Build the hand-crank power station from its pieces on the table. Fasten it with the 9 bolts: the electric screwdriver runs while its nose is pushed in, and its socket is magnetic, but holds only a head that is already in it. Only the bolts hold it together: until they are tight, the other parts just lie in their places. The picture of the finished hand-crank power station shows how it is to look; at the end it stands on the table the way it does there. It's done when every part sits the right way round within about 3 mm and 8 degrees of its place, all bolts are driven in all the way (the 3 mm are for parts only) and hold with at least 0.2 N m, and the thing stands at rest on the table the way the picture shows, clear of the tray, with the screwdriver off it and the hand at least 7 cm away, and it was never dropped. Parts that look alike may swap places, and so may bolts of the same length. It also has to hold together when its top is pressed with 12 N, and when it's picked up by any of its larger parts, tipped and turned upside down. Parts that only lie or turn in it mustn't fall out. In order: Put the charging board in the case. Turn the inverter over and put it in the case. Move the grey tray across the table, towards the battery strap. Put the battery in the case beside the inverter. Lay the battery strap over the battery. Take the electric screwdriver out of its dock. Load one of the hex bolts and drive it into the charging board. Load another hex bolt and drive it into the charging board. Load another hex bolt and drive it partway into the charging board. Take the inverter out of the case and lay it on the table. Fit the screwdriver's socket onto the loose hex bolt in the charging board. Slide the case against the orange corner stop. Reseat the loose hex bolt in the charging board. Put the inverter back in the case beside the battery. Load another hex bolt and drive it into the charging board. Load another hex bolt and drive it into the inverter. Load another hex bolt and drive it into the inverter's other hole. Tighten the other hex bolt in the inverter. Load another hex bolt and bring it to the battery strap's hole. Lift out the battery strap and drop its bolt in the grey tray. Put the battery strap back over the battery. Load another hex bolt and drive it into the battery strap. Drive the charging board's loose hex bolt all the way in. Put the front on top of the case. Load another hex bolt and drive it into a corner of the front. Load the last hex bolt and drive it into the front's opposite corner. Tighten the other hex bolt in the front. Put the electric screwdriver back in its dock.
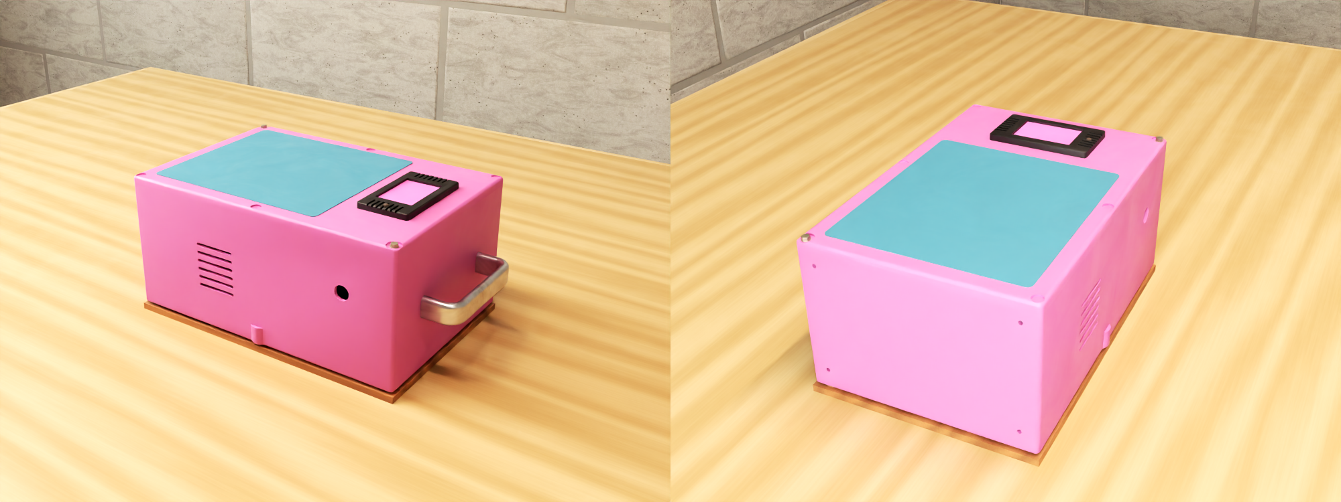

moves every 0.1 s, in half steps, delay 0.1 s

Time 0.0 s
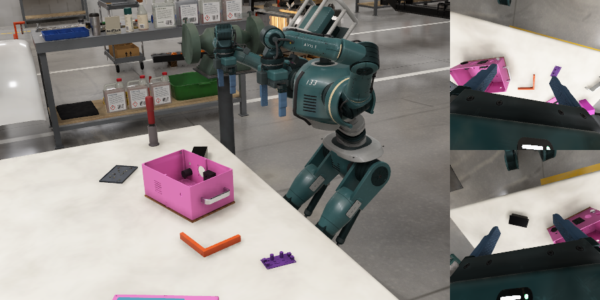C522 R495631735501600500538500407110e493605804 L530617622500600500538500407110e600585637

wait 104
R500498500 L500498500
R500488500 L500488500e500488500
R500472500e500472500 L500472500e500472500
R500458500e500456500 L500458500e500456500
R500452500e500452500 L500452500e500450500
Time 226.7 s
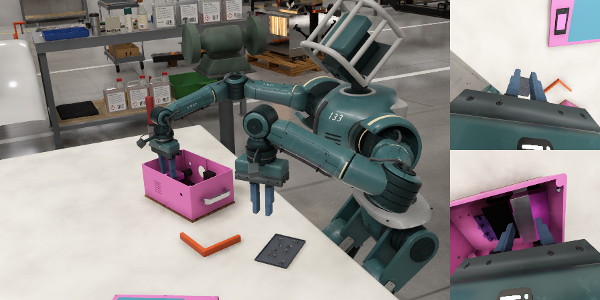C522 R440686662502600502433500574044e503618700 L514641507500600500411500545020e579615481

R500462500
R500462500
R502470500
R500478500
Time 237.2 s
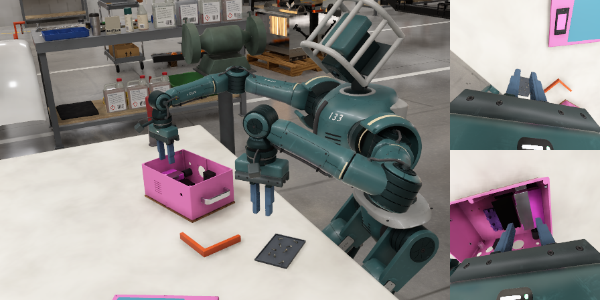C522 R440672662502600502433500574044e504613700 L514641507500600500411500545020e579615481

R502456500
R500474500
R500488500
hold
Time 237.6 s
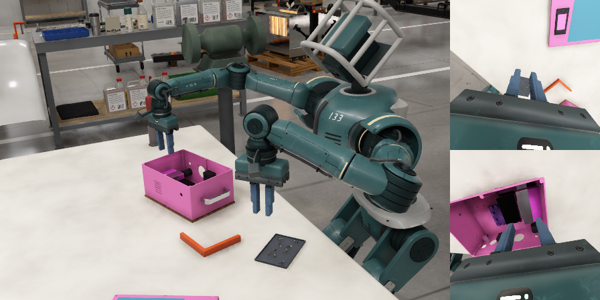C522 R440664662502600502433500574044e504609700 L514641507500600500411500545020e579615481

hold
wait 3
B500498501
B499495502
B499492504
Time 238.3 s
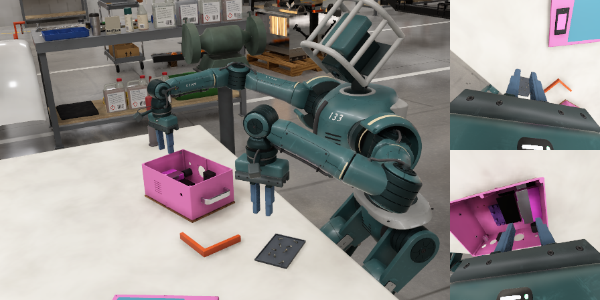C522 R440663662502600502433500574044e504609700 L515641508500600500411500545020e579615481

B498488506
B497484509
B497480510
B497477512
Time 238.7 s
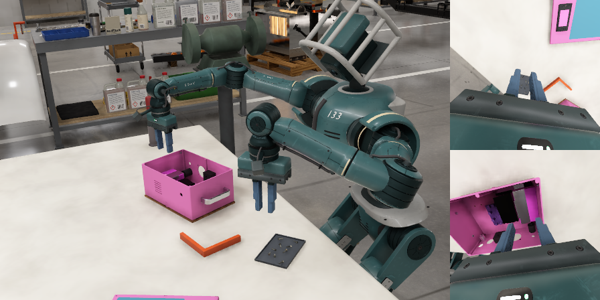C522 R439664665502600502431500573044e502609703 L516641512500600500410500543020e581615486

B496475513
B496472515
B495469516
B495467517
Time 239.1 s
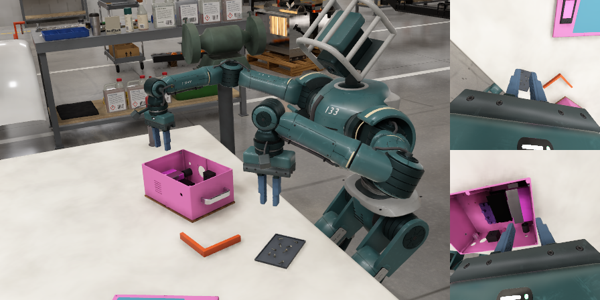C522 R436663669502600502428500570044e498609710 L520641520500600500408500539020e585615496

B495465518
B495463519
B495462519
B494461520
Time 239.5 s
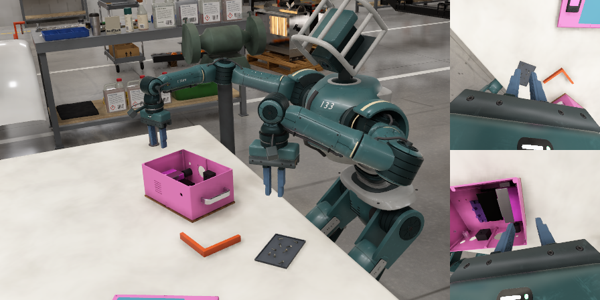C522 R432664676502600502425500566044e492609720 L523641531500600500406500534020e590615510

B494461520
B494460521
B495460520
B495460520
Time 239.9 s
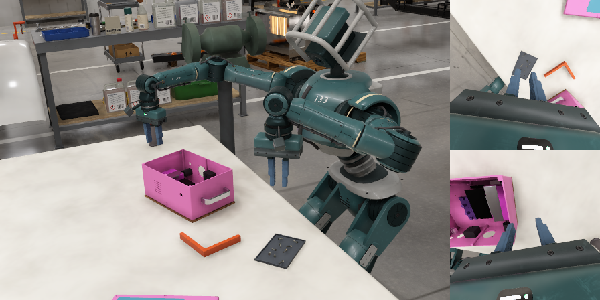C522 R427663683501600502421500561044e484609730 L527641544500600500404500528020e594615527

B495461520
B494463520
B494464519
B495466517
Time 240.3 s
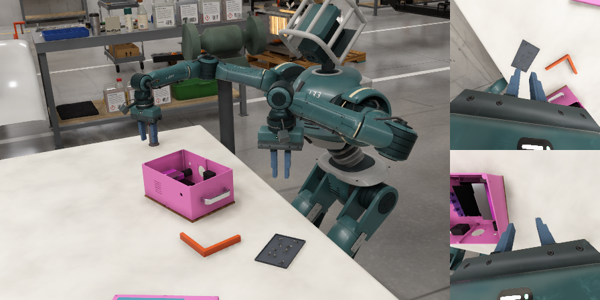C522 R422664689501600502417500556044e476609740 L530641556500600500403500523020e598615544

B496469516
B496471515
L500500498 B496474514
B496477512
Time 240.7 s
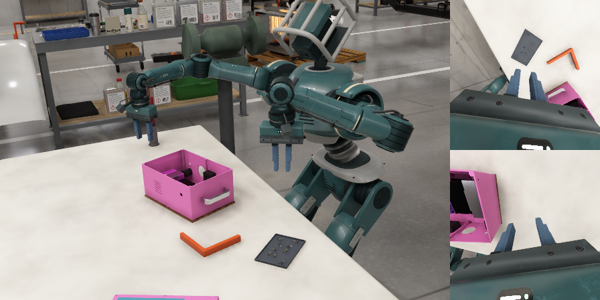C522 R417664694501600502415500552044e469609747 L531641566500600500402500518020e600615557

B497480510
B498483509
B498486507
B498490505
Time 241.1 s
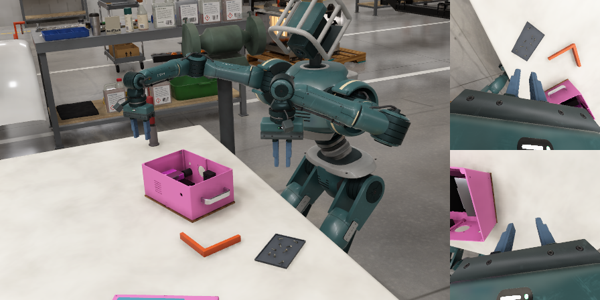C522 R414664697501600502413500550044e464609752 L532641572500600500401500515020e601615566

B499494503
hold
hold
hold
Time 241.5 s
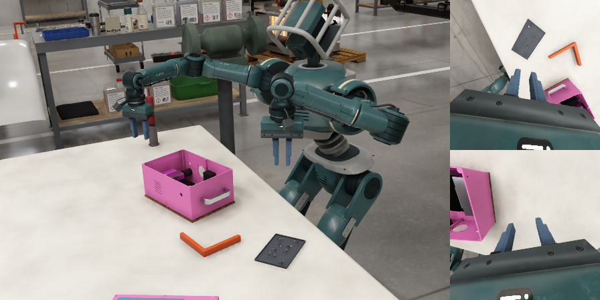C522 R413664698501600502413500549044e462609753 L532641574500600500401500514020e601615569

hold
hold
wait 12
R500500500500500500514 L500500500500500500489
R500494506 L500500500500506500500
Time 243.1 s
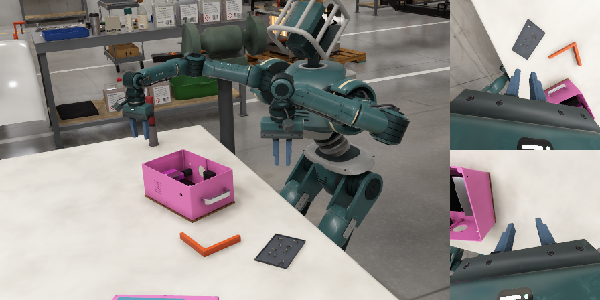C522 R413664698501600502413500549045e462609753 L532641574500600500401500514020e601615569

R499486516 L500500498500516500500
R497476538500502500500 L502502496500532500500
R496466560500504500500 L500506494500550500500
R495460580498506500500 L500510492500564500500
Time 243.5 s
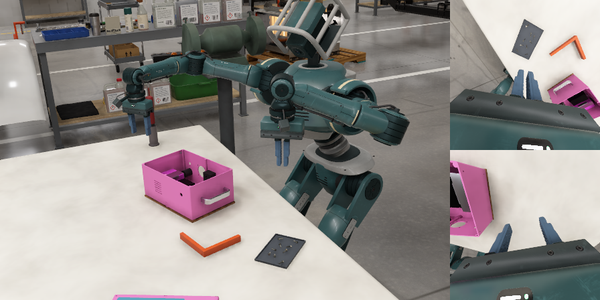C522 R413660703501600502413500550058e463608756 L532641573500600500405500531007e601615569

R497462592 L500514492500572500500
R498468600500504500500 L500520490498576500500
R500474602500504500500 L498526492498578500500
R500478602500504500500 L498530492500578500500
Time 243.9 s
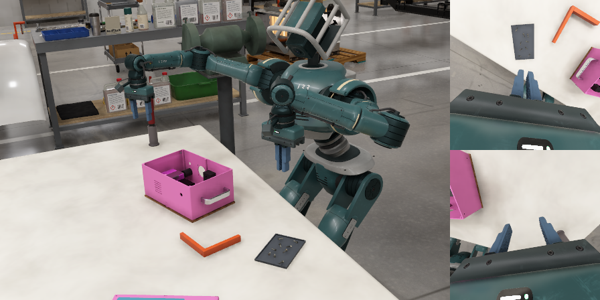C522 R412652723501600501415500553058e467607770 L532645571500600499434501575007e602617569

R496482602500504500500 L498534492500578500500
R494486604500506500500 L500538490500578502500e512508500
R492490606 L498540490500580502500
R492490604500504500500 L498542490500580500500
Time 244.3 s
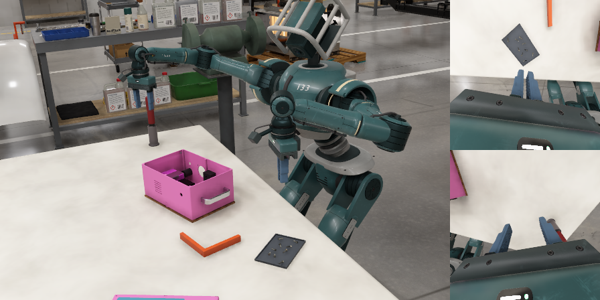C522 R412649745501600500417500556058e472609783 L532652570500600499486500599007e603620569

R492490602500504500500e525504535 L498548490500578500500
R496488602500504500500 L498550490500578500500
R500488604500506500500 L498550490500578500500
R498490600500506500500 L498550490500578500500
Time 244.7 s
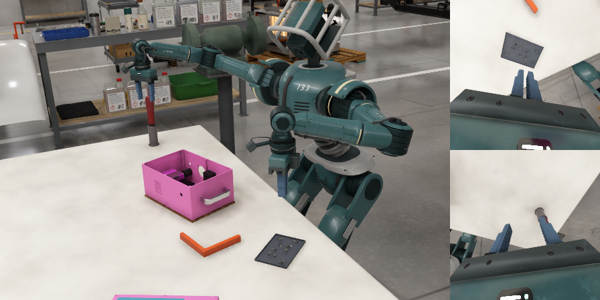C522 R410646767501600500419501558058e477611791 L531662568500600500543500590007e605623569

R497490594502504500500 L500552492500578502500
R495490576502504502500 L500554492500580502500
R498494552500504500500 L498554492498580500500e504508500
R499498528500502500500 L498554490498578500500
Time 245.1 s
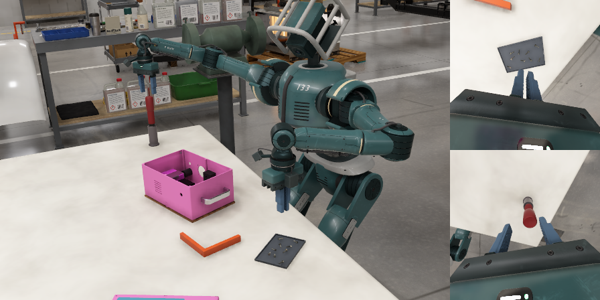C522 R410644785500600499421500561058e480612795 L531673566499600500585501553007e606626569

L500556490500580500500
L502558488500580500500
L502554488500578500500
L500552490500578500500
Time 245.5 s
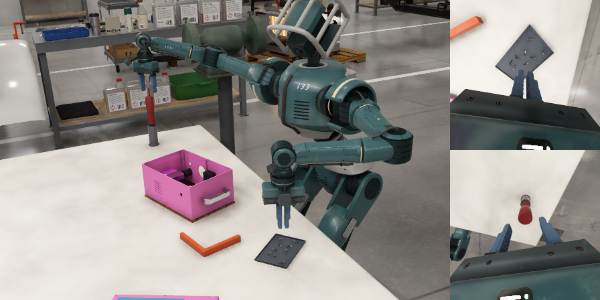C522 R410644787500600499421501561058e480612795 L531685564499600500600501497007e606629569

L498550492500578500500
L498546494500576500500
L500540492500570500500
L502530494500556500500
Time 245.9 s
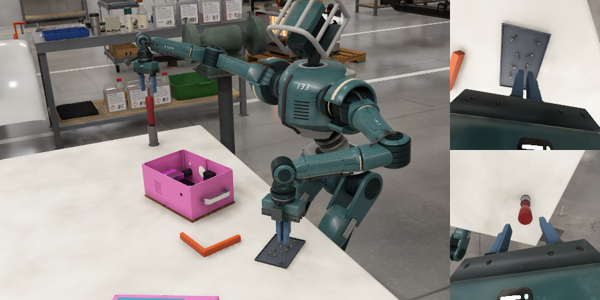C522 R410644787500600499421500561058e480612795 L531696562500600501583500445007e606632569

L500520496500538500500
L498512498500520500500
hold
hold
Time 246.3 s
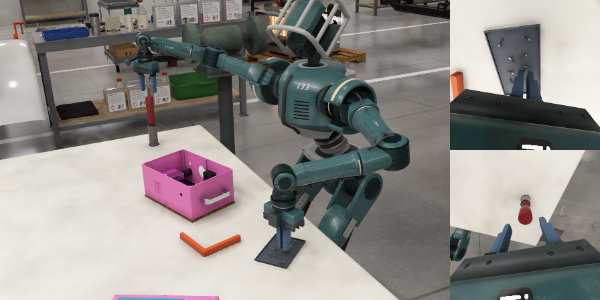C522 R410644787500600499421500561058e480612795 L531700561500600501567501426007e605633569

hold
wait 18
R500504500
R500510500
R500522500
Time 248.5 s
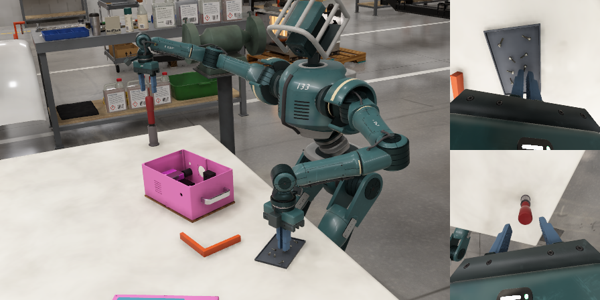C522 R410644787500600499421500561058e480612795 L531700561500600501568501426007e605633569

R500532500
R500540502
R500544500502500502500
R500548500
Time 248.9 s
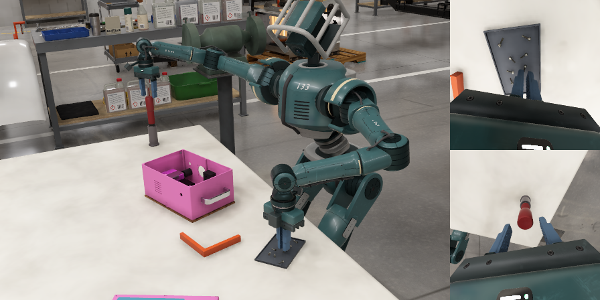C522 R410651787500600500421500561058e481614797 L531700561500600501568501426007e605633569

R500548502
R500544502
R500540500
R498530498
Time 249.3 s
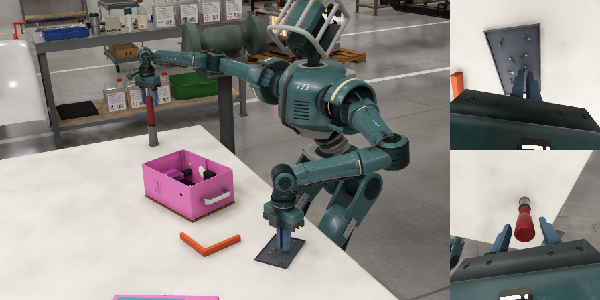C522 R410661787499600501421499561058e483618799 L531700561500600501568501426007e605633569

R500520500
R500508500
hold
hold
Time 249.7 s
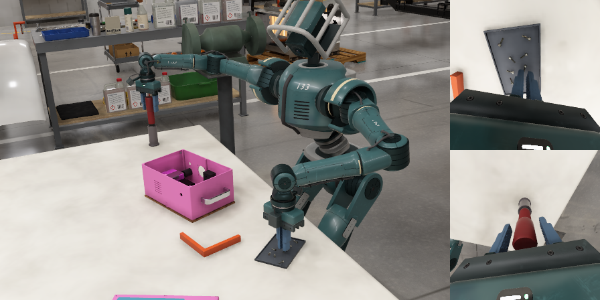C522 R410665787499600500421499561058e483619799 L531700561500600501568501426007e605633569

R500500500500500500460
R500500500500500500460
R500500500500500500460
R500500500500500500460
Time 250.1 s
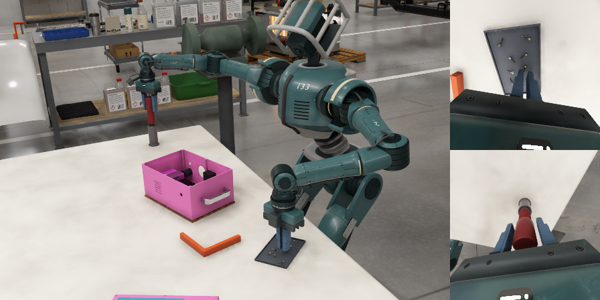C522 R410665787499600500421499561042e483619799 L531700561500600501568501426007e605633569

R500500500500500500463
hold
R500498500
R500492500
R500484500
R500472500
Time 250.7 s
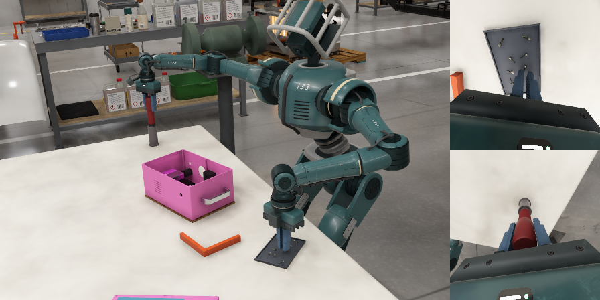C522 R410665787499600500421499561035e483619799 L531700561500600501568500426007e605633569

R500460498
R500448498
R500440498
R500432500
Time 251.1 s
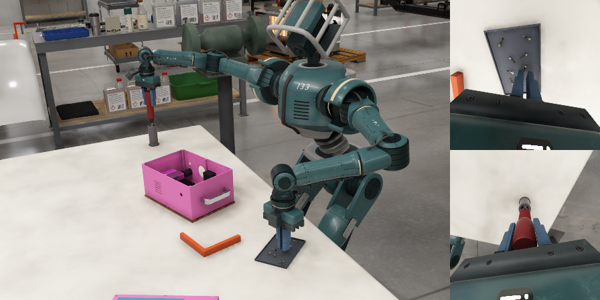C522 R410658787499600500421499561035e482617798 L531700561500600501568500426007e605633569

R500430500
R500430498
R500438498
R500456500e495474484
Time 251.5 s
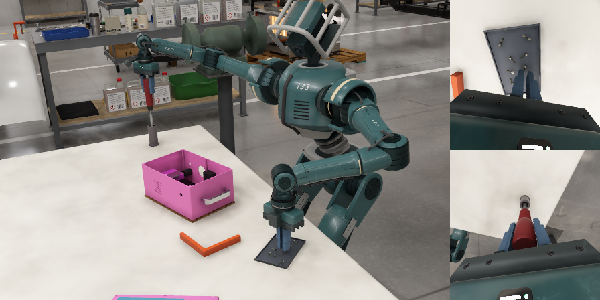C522 R410644787499600500421499561035e480613795 L531700561500600501568500426007e605633569

R500474500 Le500492498
hold
hold
hold
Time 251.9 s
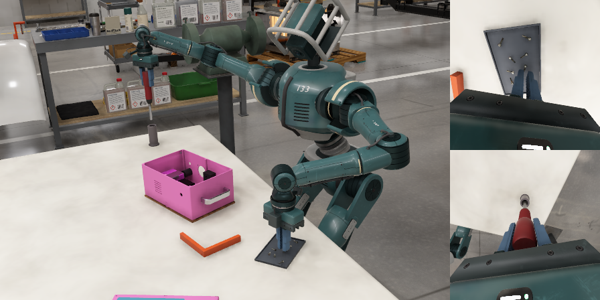C522 R409637787499600500421499561035e479609792 L531700561500600501568501426007e605632569

hold
hold
hold
hold
hold
hold
hold
hold
hold
R500496500
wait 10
R502498500
hold
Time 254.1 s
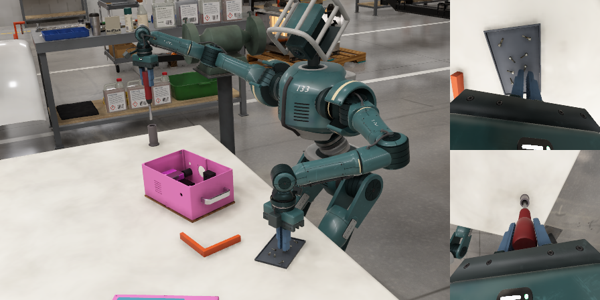C522 R409637787499600500421499561035e479609792 L531700561500600501568501426007e605632569

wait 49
L500502500
L500506500498502500500
L500512502
L500514502
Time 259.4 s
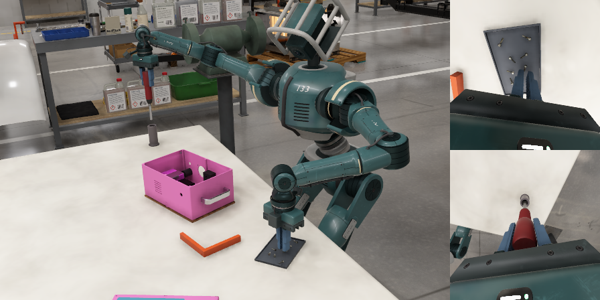C522 R410637787499600500421499561035e479609792 L531700561500600500567500426007e605632569

L498514502500500502500
L500512502
L502510500
L500506500
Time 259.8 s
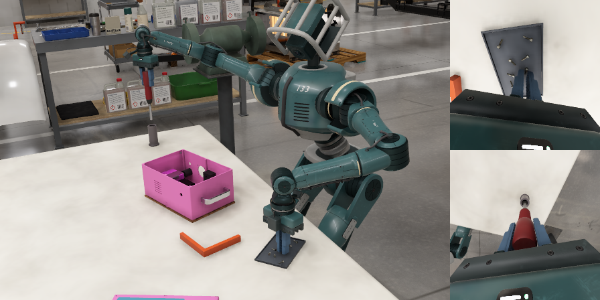C522 R410637787499600500421499561035e479609792 L531703562500600500567500426007e604633569

hold
hold
L500502500500500500493
hold
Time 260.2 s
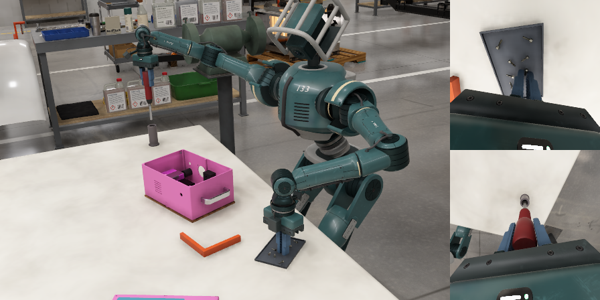C522 R410637787499600500421499561035e479609792 L531704562500600500567500426007e604633569

hold
hold
hold
L502496498
L500492498
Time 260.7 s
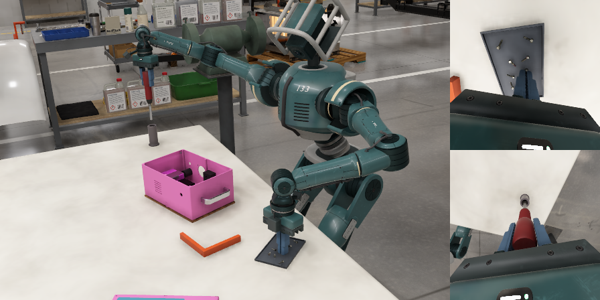C522 R410637787499600500421499561035e479609792 L531704562500600500567500426002e604633569

L498484500
L500480500
L500482500
L500486500
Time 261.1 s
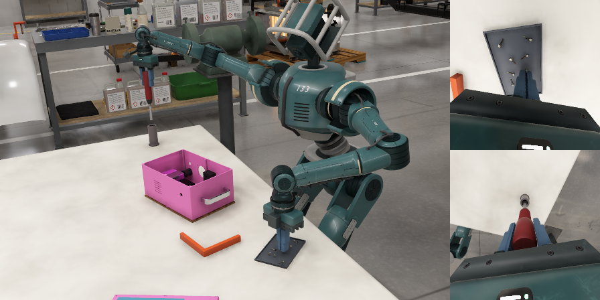C522 R410637787499600500421499561035e479609792 L531700562500600500567500426002e605633569

hold
hold
hold
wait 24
R500496494 L498498506504498500500
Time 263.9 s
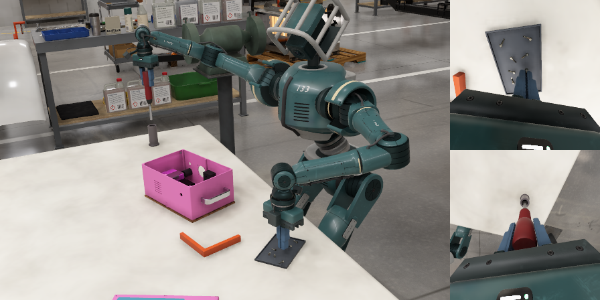C522 R410637787499600500421499561035e479609792 L531699562500600500567500426002e605632569

R503492482 L493494516510492504500
R505486460500500502500 L489490532520482507500
R508480436498498504500 L482484553532470511500
R513474416498498504500 L475476573546460514500
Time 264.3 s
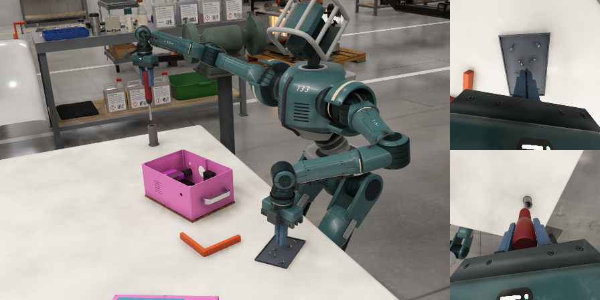C522 R410636781498600500421499561035e479609792 L529697567496599510573510433002e605632569

R518472403498498504500 L469470587554456512500
R522470395498498504500 L467466593562452508500
R524472397498498504500 L469464593564454504500
R526476397498496504500 L471462593566456500500
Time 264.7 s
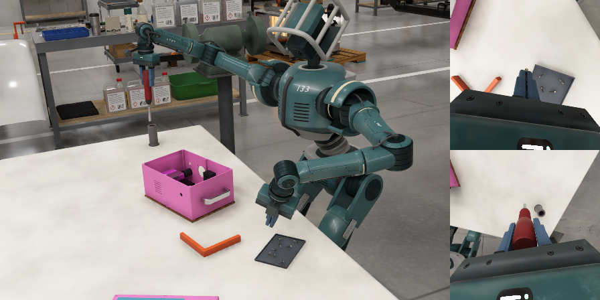C522 R414630761495600499420497560035e478608790 L522691585479587544588536470002e607634569

R530478399e493478478 L471462591568460497500e506508502
R532480401498498502500 L469462593570464493500
R534480403498498502500 L467462591572468491500
R536480405498496502500 L469462589573472487500
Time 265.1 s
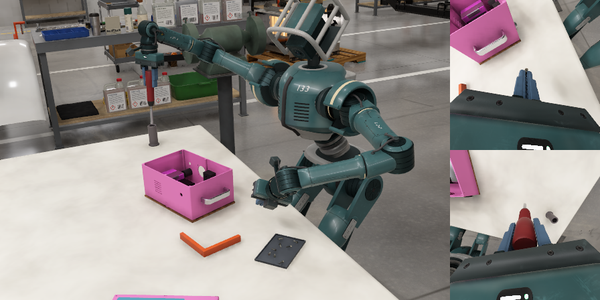C522 R420626739493600498419496558035e476603785 L516683604465559573592536515002e608636570

R540480405498496502500 L471462587573478485500
R543482408e491474466 L471462581567482484500
R547486408498498500500 L469468575559488486500
R549488410496496500500 L472474567542492490500
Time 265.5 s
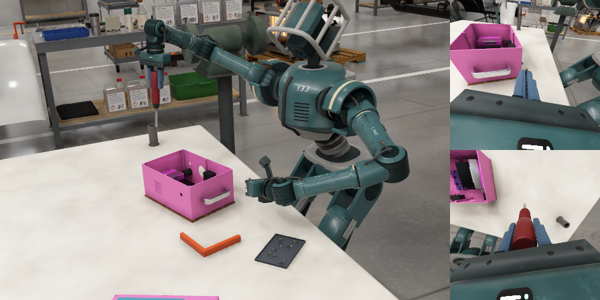C522 R429622719492600497418495557035e474599778 L509675622457522588590511542002e606642570

R549488410 L476482557524496495500
R551486410498498500500 L482488543512498498500e478508499
R555490412498498500500e498472450 L491494528
R557492412498496500500 L495496516
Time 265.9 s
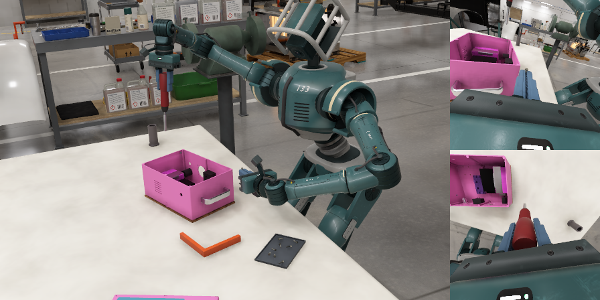C522 R440620700493600496417496555035e471594769 L504672633455508589589500545002e600647571

R561490412498496500500
R561494412500496498500
R563496416
R565496420500498498500e506476440
